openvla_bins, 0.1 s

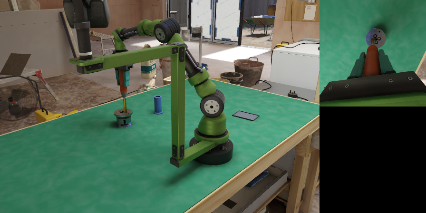R -170 -109 1334, 3 93 36, -82 -19 54, 33. Camera 596, -3 -93 -37

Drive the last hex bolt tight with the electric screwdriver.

128 129 129 128 128 128 1
